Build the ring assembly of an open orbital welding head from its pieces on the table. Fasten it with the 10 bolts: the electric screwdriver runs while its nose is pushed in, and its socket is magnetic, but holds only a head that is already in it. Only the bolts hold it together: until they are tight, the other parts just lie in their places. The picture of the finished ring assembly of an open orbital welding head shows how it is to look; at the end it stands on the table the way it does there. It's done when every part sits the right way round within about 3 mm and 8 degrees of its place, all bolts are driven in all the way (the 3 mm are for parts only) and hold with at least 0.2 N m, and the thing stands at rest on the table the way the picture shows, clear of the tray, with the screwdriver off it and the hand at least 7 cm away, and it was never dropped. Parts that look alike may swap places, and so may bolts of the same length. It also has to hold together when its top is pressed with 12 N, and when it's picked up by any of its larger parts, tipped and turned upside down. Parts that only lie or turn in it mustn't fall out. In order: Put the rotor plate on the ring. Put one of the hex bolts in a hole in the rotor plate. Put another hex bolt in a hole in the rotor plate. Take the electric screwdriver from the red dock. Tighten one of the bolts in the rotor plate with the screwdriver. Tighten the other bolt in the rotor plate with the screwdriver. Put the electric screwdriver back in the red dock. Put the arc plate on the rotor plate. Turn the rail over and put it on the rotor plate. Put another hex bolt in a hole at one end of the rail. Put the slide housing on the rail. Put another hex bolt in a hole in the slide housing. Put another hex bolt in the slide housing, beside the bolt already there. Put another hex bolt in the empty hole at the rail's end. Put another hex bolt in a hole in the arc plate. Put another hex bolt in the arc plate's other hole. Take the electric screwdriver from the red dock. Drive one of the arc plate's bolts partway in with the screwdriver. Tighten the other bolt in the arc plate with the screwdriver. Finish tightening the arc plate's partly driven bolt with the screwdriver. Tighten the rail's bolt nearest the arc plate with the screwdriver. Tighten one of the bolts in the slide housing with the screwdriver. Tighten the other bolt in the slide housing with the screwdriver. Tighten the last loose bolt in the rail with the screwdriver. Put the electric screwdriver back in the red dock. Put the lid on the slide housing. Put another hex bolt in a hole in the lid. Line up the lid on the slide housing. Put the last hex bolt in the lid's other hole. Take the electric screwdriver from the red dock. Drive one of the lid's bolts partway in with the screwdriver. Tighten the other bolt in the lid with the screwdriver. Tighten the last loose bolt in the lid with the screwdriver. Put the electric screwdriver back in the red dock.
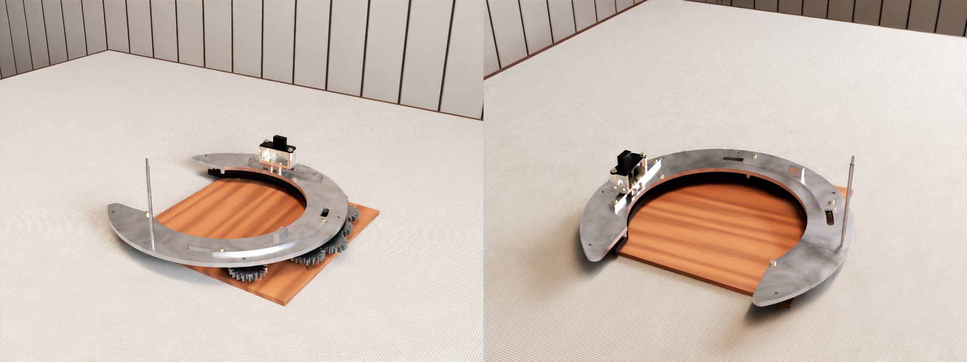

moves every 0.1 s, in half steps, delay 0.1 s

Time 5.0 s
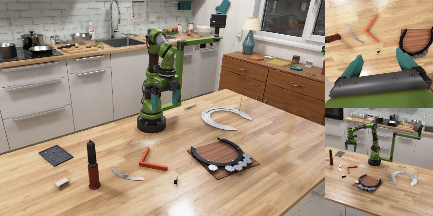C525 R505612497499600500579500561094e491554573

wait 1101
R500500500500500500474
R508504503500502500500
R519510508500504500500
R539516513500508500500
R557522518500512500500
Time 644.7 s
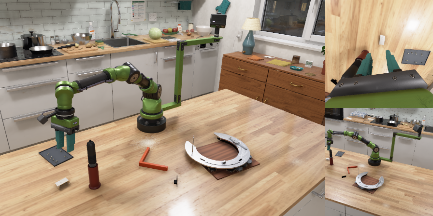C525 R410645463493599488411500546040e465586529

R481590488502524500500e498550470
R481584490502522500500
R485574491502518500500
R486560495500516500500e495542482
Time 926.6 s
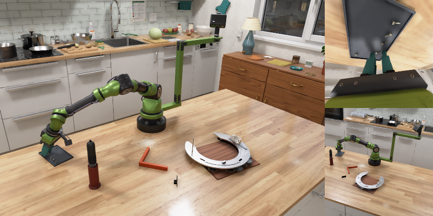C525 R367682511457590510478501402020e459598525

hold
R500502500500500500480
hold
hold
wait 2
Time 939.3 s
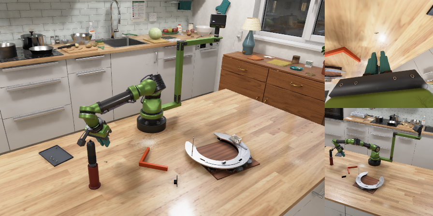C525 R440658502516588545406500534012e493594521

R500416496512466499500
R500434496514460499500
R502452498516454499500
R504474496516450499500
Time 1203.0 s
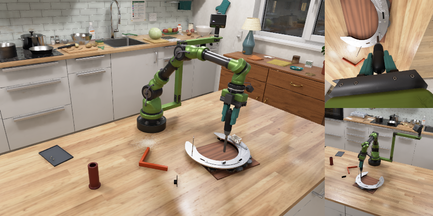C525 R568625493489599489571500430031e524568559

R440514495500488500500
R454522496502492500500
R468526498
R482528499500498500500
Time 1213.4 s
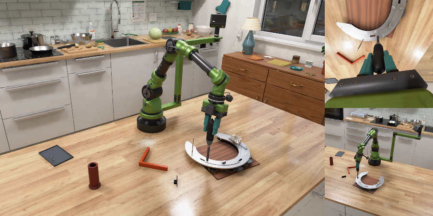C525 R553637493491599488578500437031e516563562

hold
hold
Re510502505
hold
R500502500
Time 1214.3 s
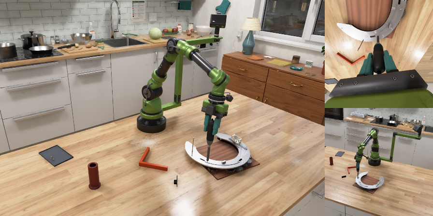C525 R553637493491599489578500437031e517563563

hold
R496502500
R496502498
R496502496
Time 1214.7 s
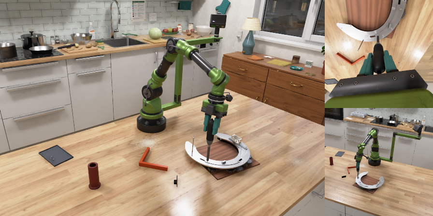C525 R553637493492599488578499437031e516563563

R500502496
hold
R504498498
R504500500
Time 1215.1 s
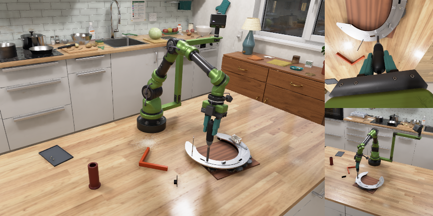C525 R553638493491599489578500437031e517563563

R504500502
R502498502
R500498504
hold
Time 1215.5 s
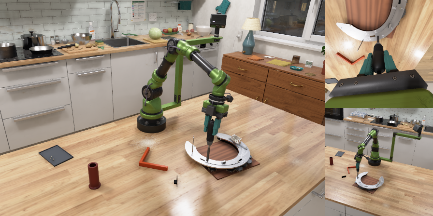C525 R553638493490599488578500437031e517563563

R498498500
R498500498
R498502498
R500504500
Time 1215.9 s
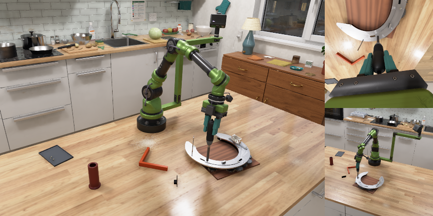C525 R553638493491599488578500437031e517563563

R500506500
R500508500
hold
hold
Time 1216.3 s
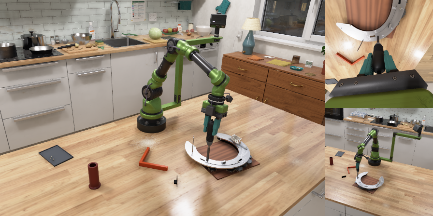C525 R553638493491599488578500437031e517563563

hold
R500504500
R500500500
R500498500
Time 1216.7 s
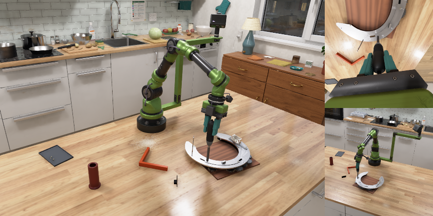C525 R553638493491599488578500437031e517563563

hold
hold
hold
hold
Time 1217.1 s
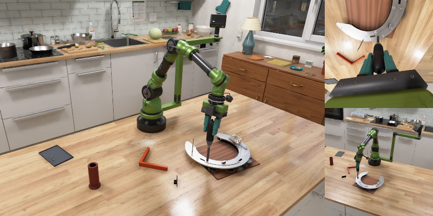C525 R553638493491599488578500437031e517563563

hold
hold
R500504500
R500508500
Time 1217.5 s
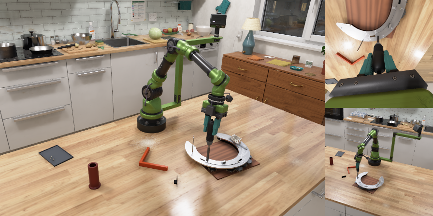C525 R553638493491599488578500437031e517563563

R500510500
R500510500
R500510500
R500512500
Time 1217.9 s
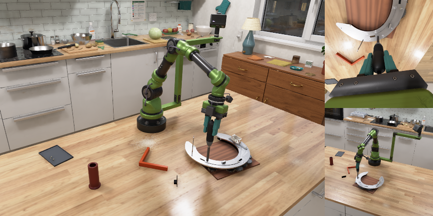C525 R553638493491599488578500437031e517563563

hold
R500512500
hold
R500512500
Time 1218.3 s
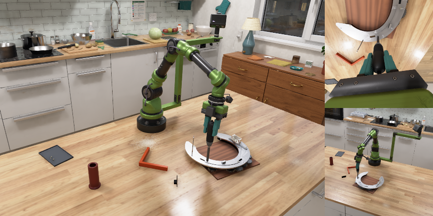C525 R553639493491599489578500437031e517563563

R500514500
hold
hold
hold
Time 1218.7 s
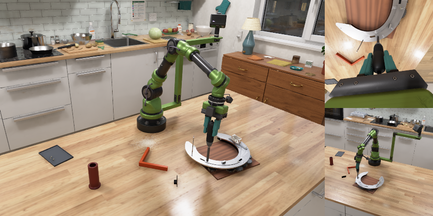C525 R553639493491599489578500437031e517563563

hold
R500514500
hold
hold
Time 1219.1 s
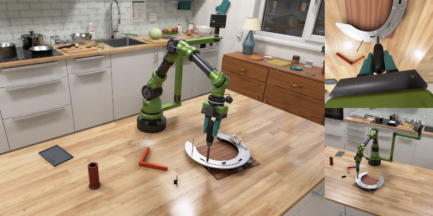C525 R553639493491599489578500437031e517563562

hold
hold
hold
hold
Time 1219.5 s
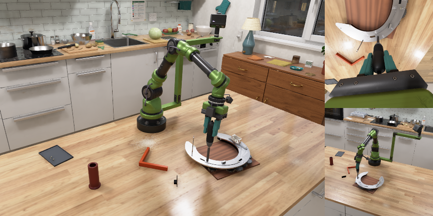C525 R553639493491599489578500437031e517563562

hold
hold
hold
R500514500
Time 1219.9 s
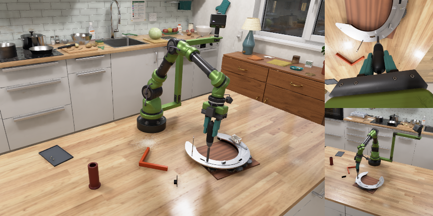C525 R553639493491599489578500437031e517563562

hold
hold
R500516500
hold
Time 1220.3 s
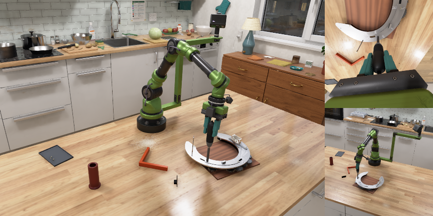C525 R553639493491599489578500437031e517563562

hold
hold
hold
hold
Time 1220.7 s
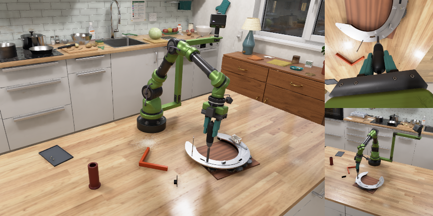C525 R553639493491599489578500437031e517563562

hold
hold
hold
hold
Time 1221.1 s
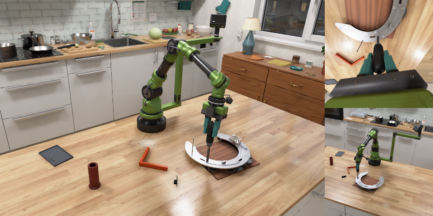C525 R553640493491599489578500437031e517563562

hold
R500514500
hold
R500516500
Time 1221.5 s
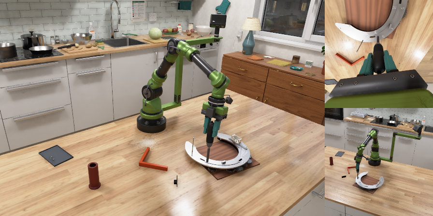C525 R553640493491599489578500437031e517563562

hold
hold
hold
hold
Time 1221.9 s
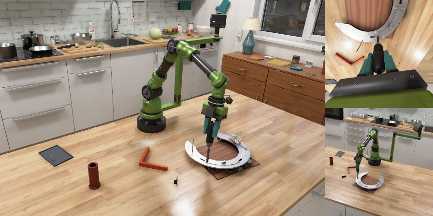C525 R553640493491599489578500438031e517563562

hold
hold
hold
hold
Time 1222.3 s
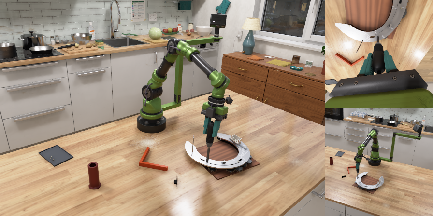C525 R553640493491599489578500437031e517563562

hold
hold
hold
hold
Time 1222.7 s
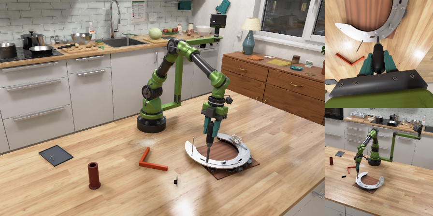C525 R553640493491599489578500437031e517563562

hold
R498510500
R498504500
R498492500500500500500
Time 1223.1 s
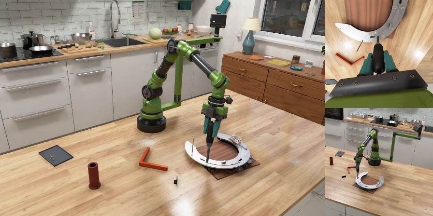C525 R553640493491599489578500437031e517563562

R500482502
R504466502
R510450501500502500500
R526450500500506500500
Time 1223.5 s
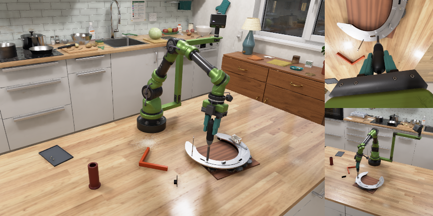C525 R553636493491599489578500437031e516563563

R542456501500510500500
R562470503500512502500
R578486504500516500500
R582496504500516500500
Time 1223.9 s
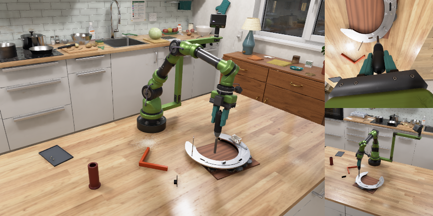C525 R562626493489599489573500432031e521566561

R576502504500516500500
R568508503500516500500
R560512503500512500500
R548518502498508500500
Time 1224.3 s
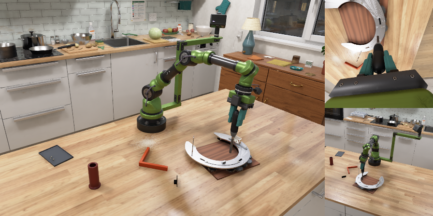C525 R579627494488599491564501423031e533576556

R534524503498508498500
R520524502
R510522501
R504518500
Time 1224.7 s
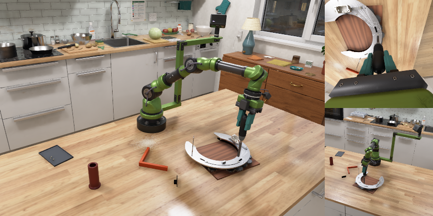C525 R587632494488599491560500420031e538583554

R500512500
R500506500
hold
hold
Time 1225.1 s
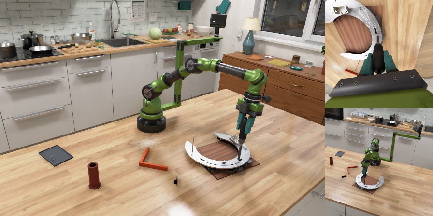C525 R588635494488599491560500420031e539583554

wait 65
R498504498
R498510498
R498510500
R500510500
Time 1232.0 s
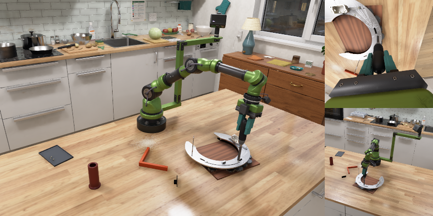C525 R587637494488599491560500420031e539583554

R500510500
R500512502
R500514502
hold
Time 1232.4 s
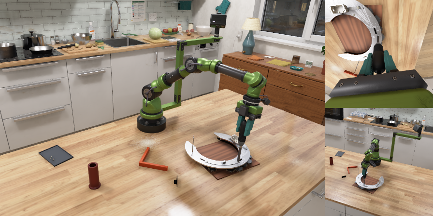C525 R587638494488599491560499420031e538583554

R502512500
hold
R500512498
R498514500
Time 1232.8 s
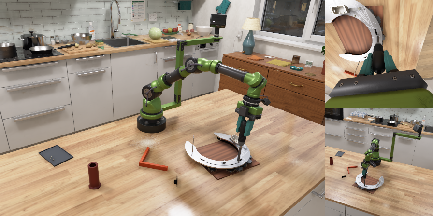C525 R588638494488599491560500420031e539583554

hold
hold
R500512500
hold
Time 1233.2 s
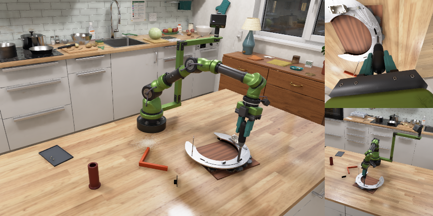C525 R587639494488599491560500420031e539583554

R500512500
hold
R500512500
R500514500
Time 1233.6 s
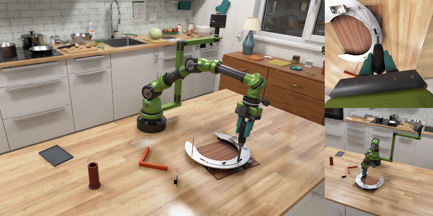C525 R587639494488599491560500420031e539583554

hold
hold
hold
hold
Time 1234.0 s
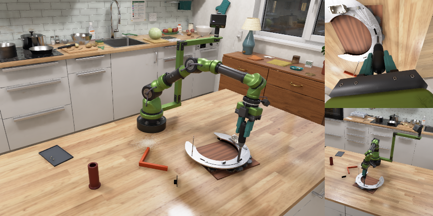C525 R587639494488599491560500420031e539583554

hold
hold
hold
hold
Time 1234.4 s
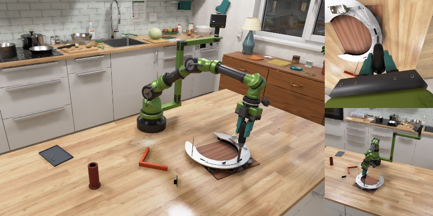C525 R587640494488599491560500420031e539583554

hold
hold
Re510506505
hold
